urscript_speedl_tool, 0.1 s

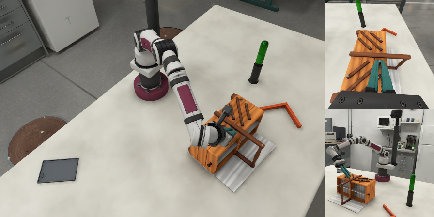R 195 745 487, 53 69 49, 66 3 -75, 6. Camera 921, -5 78 63, 100 6 0

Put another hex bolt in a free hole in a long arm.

speedl(in_tool([-0.006, 0.002, -0.009, -0.05, 0.10, -0.05]), a=5)
rq_move(244)
